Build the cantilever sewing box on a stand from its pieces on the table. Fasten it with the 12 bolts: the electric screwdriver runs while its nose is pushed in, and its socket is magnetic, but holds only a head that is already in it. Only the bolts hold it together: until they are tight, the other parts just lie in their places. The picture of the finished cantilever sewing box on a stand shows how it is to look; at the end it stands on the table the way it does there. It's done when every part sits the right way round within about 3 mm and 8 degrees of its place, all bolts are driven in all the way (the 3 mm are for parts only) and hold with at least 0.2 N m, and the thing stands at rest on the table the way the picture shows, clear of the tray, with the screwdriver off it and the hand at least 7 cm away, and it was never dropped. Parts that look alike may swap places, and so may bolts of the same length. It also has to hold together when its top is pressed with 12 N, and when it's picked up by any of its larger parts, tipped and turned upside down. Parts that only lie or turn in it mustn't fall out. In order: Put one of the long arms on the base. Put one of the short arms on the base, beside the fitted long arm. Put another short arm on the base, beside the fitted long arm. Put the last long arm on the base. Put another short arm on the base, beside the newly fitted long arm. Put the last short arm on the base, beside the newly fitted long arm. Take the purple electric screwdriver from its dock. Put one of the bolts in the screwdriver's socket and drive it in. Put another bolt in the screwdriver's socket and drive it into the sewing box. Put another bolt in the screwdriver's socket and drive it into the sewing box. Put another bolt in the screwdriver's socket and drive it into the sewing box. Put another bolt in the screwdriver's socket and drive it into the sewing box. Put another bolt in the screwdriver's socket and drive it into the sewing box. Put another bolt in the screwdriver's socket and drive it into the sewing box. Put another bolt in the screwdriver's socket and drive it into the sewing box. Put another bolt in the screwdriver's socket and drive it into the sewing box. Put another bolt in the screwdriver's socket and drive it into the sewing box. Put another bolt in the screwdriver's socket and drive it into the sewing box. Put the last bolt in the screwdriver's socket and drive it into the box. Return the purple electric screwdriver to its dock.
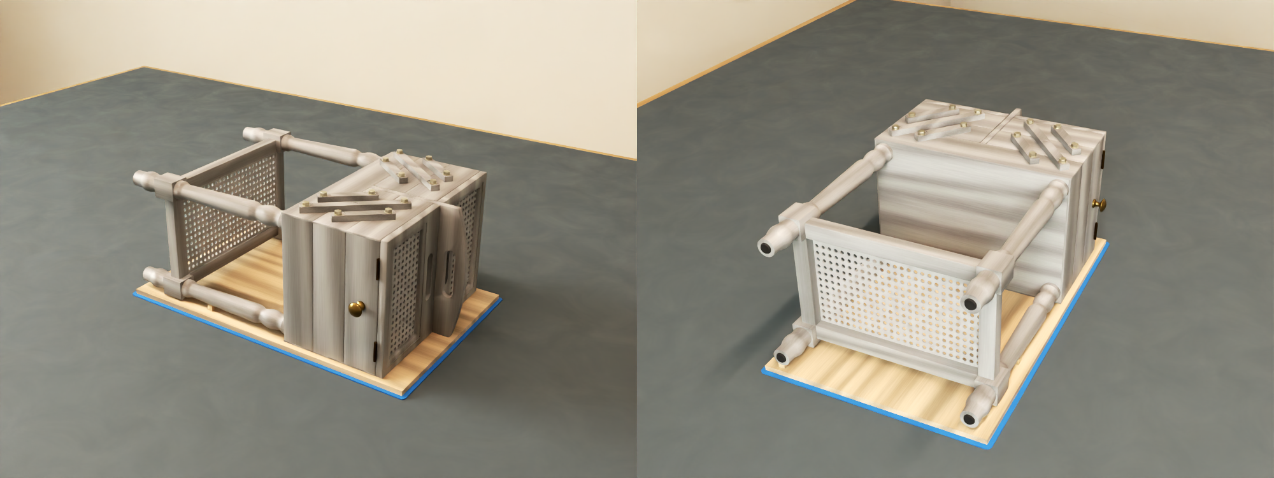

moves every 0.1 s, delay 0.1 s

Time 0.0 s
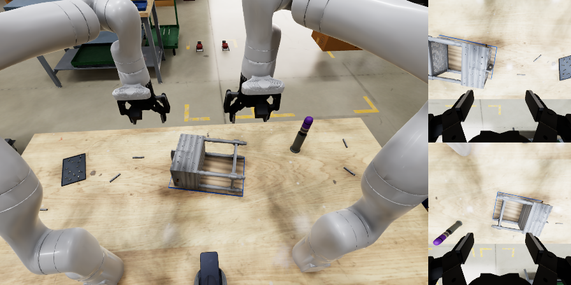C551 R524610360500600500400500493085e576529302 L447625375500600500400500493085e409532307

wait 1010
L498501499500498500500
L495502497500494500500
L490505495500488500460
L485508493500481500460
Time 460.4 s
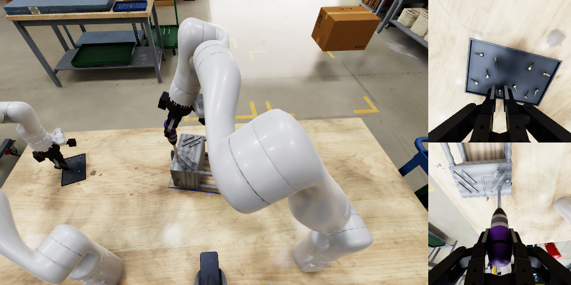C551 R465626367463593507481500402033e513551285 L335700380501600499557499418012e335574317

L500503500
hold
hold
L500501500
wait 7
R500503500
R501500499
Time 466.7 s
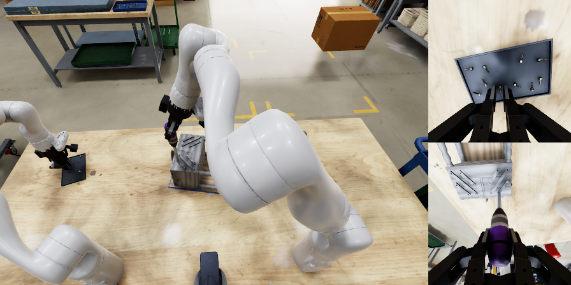C551 R465629367463593507481500402033e513551285 L336701382500600499517499401012e331578316

R500505500 L498501500
hold
L499502499
L500502499500500500494
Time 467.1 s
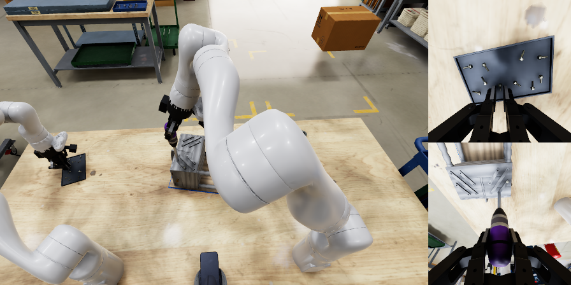C551 R465629367463593507481500402033e512551285 L335701382500600500517500401012e331578316

R500506500 L500502499500500500494
L500502499500500500494
L500502500500500500494
L500502500
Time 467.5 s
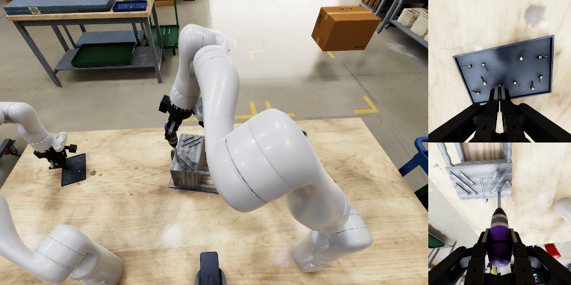C551 R465630367463593507481500402033e512551286 L335701382500600500517500401002e331578316

hold
hold
hold
hold
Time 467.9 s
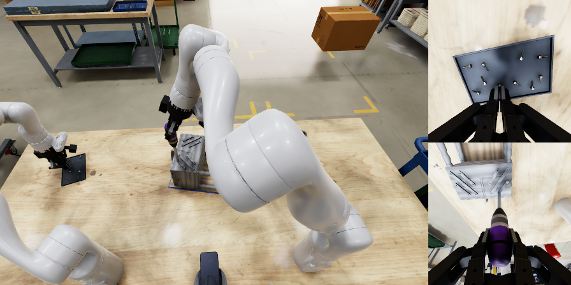C551 R465630367463593507481499402033e512551286 L335701382500600500517500401002e331578316

hold
hold
hold
hold
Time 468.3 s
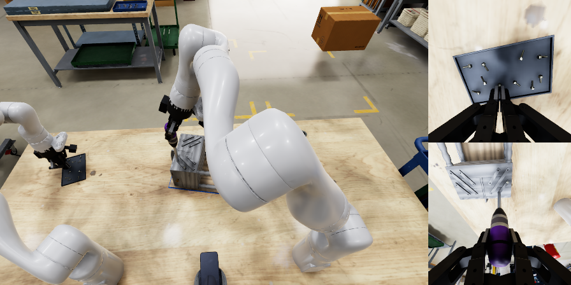C551 R465630367463593506482500402033e512551286 L335701382500600500517500401002e331578316

hold
hold
hold
hold
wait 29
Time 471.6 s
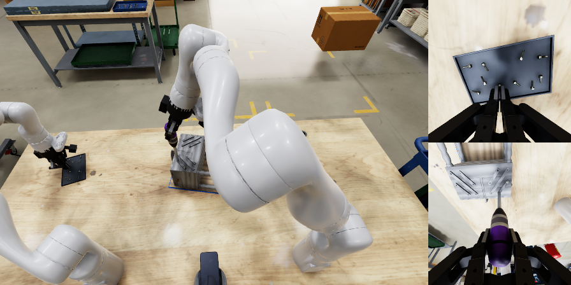C551 R465630367463593507481500402033e512551286 L335701382500600500517500401002e331578316

hold
hold
hold
hold
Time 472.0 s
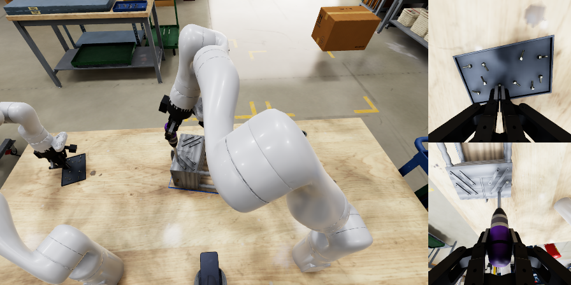C551 R465630367463593507481500402033e512551286 L335701382500600500517500401002e331578316

hold
R501505499
hold
hold
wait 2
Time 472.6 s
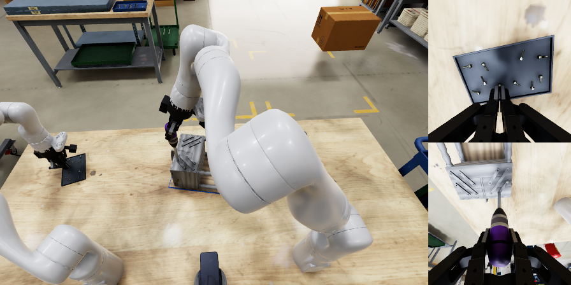C551 R465630367463593507481500402033e513551285 L335701382500600500517500401002e331578316

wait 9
R500504500 L500500500
R500502499 L500497500
R500499499 L503491501500501499500
R500495499 L506485501
R501490500 L514483501500500497500
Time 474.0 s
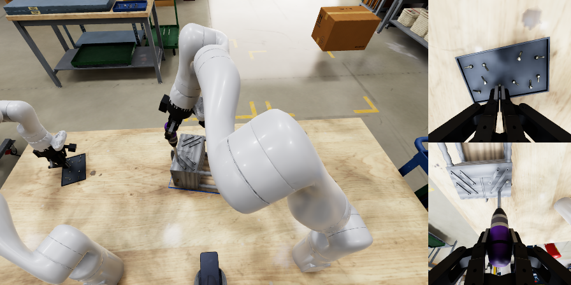C551 R465629367463593507481500402033e513551285 L336699382501600500516500401002e331577315

R501483500 L523482500500500494500
R501483501 L534481501500501492500
R499489499 L543482501501501490500e500497494
R500494500 L550483501501501489500
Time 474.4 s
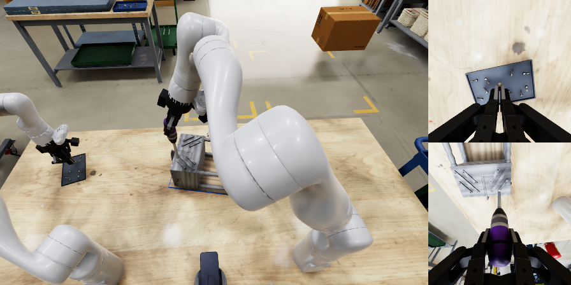C551 R465624367464593507481500402033e514550285 L347691382510600500516499401002e333574313

L549483501501501488500
R500499500 L550482502501502488500
L547482502501501488500
L547482503501501488500e496505499
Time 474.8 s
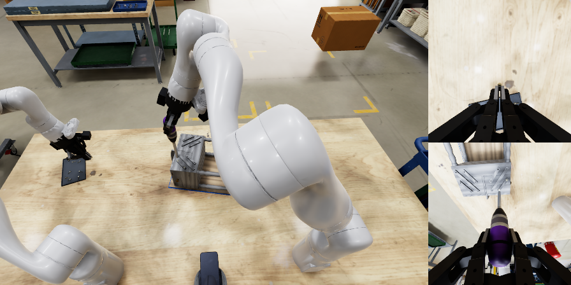C551 R465623367464593507481500402033e515549286 L368684383526597501514498401002e333573311

L546482503501501488500
L547483502501502488500
L548484502501502488500
L550484501501501488500
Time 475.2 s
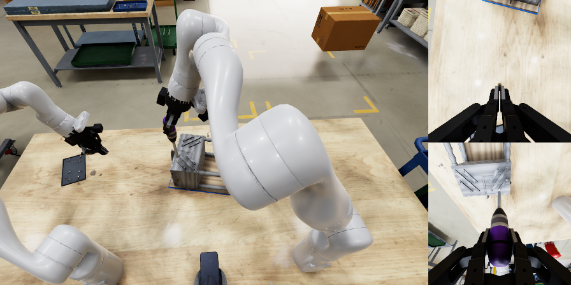C551 R465623367464593507481500402033e515549285 L388676384541591502511497401002e332574312

L552483500501501488500
L551484500501501488500
L548485501502501487500
L546484502502501487500e492516508
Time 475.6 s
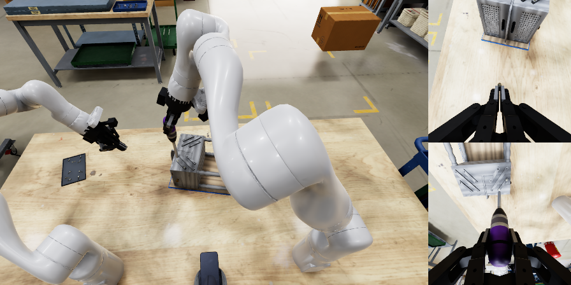C551 R465623367464593507481500402033e515549285 L410669384556583503509497400002e332576314

L546483503502501488500
L546482503502501488500
L544483502502501488500
L540485501501500489500
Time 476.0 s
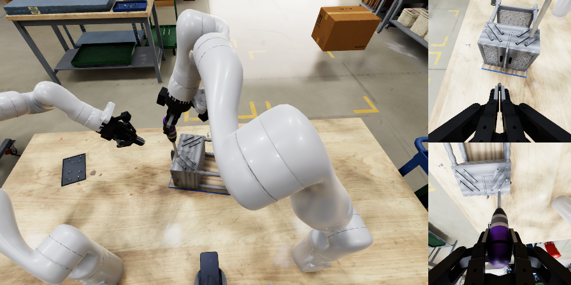C551 R465623367464593507481500402033e515549285 L429662385570572504507498400002e330581319

L536487502501500491500
L527491502501500493500
L518493500501500495500
L508496500
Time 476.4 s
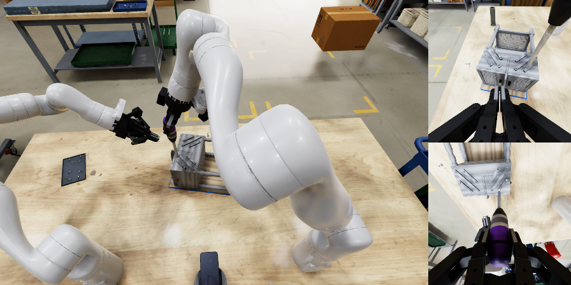C551 R465623367464593507481500402033e515549285 L443657385578563504506498400002e331585325

hold
hold
hold
hold
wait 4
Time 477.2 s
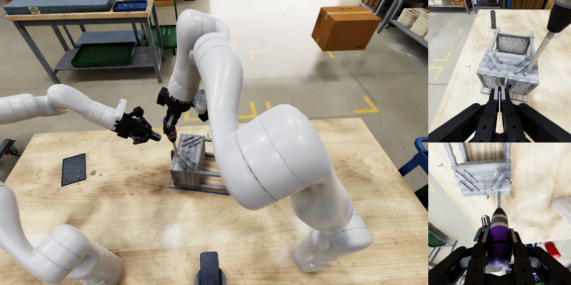C551 R465623367464593507481500402033e515549285 L445656385578562505507499400002e330586325

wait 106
R501498502500499501500
R502497505500496503500
R504494510500490506500
R504492514501484510500e527482532
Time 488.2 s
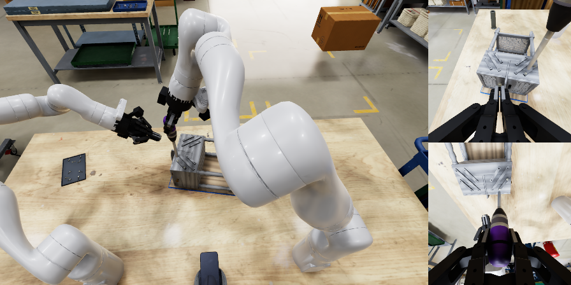C551 R465622368462592506483500401033e516549287 L445656385578562505507499400002e330586325

R505489517501481513500e536478540
R506488518502481514500e535482541
R506488517503481514500e530489540
R505488517504481514500e526493539
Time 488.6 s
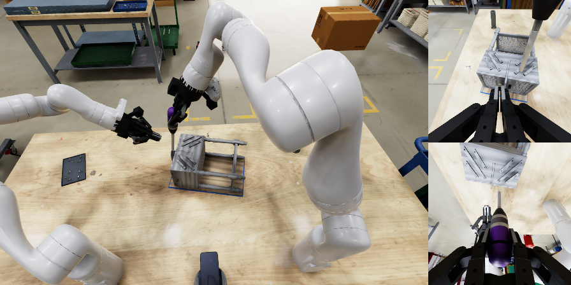C551 R467619374447585496509501400033e528542302 L445656385578562505507499400002e330586325

R505487518505482514500e523497539
R505488518504483515500e521501539
R504492516504485514500e517504536
R502498513503488511500
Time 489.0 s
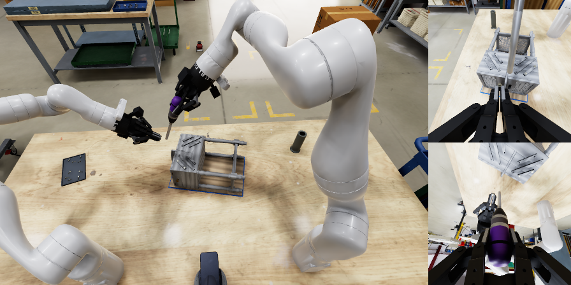C551 R469615382434573485534512407033e537540319 L445656385578562505507499400002e330586325

R499501508502492508500
R499504504
R498503501
R498502500
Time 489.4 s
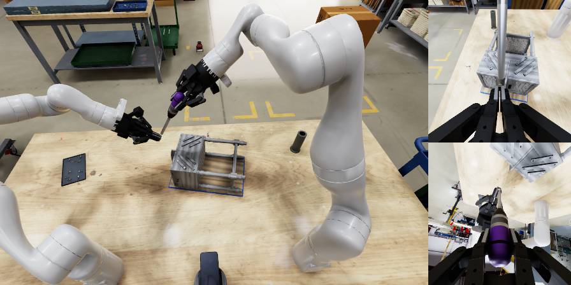C551 R470615386428566478544519412033e539543328 L445656385578562505507499400002e330586325

hold
hold
hold
hold
hold
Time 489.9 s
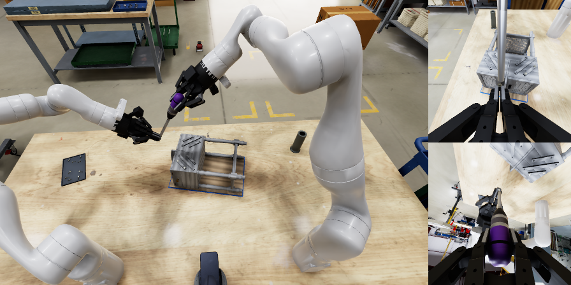C551 R469616386428566479543519412033e538543328 L445656385578562505507499400002e330586325

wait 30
R500500500
R500503501
R500506502
R500507502
R499504501
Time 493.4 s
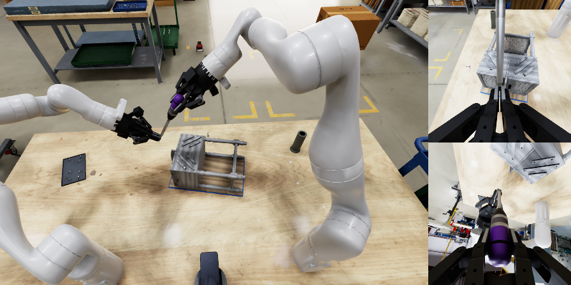C551 R469618386428566479543519412033e538544328 L445656385578562505507499400002e330586325

R498503500
R498503500
hold
hold
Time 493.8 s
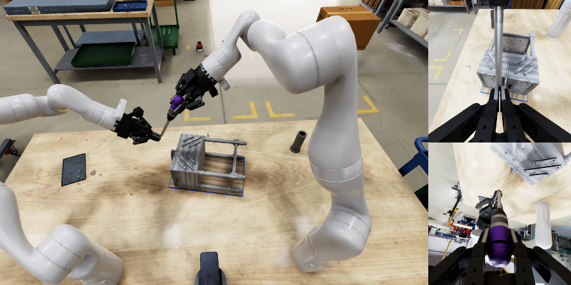C551 R468619387428566479543519412033e537544329 L444657385578562505507499400002e330586325

L501498500
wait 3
R499502499
hold
hold
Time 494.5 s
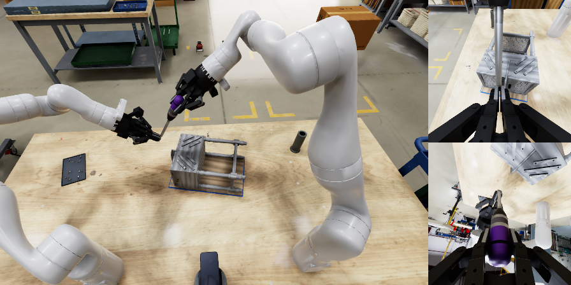C551 R469619387428566479543519412033e537544329 L444657385578562505507499400002e331586325

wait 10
R499500499
R500499499
R500498498
hold
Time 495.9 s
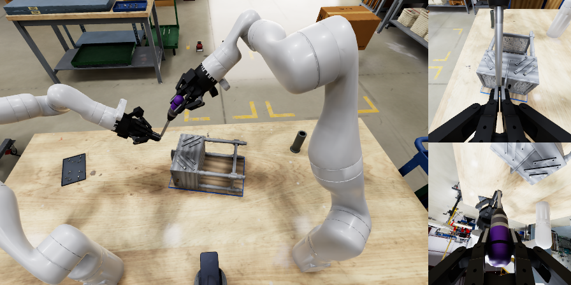C551 R469618387428566479543519412033e538544329 L445656385578562505507499400002e331586325

hold
R499501500
R499501500
R498503500500499500500
